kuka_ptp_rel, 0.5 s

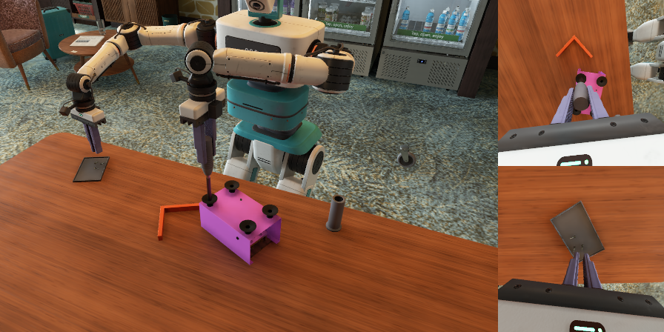R joints 80 71 -94 85 -92 76 13, 456 -477 60, 0 0 -100, 1 -100 0, 11. L joints 108 22 -93 81 -75 96 -26, 502 94 276, 1 0 -100, -100 -9 -1, 32. Torso joints 347. Base. Camera 1131 640 837, -68 -44 -59, -55 83 0

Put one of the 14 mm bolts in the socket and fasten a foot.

L: PTP_REL {A1 -0.05, A2 -0.32, A3 0.02, A4 -0.61, A5 -0.06, A6 0.07, A7 -0.28}
L: GRIP(22.0)
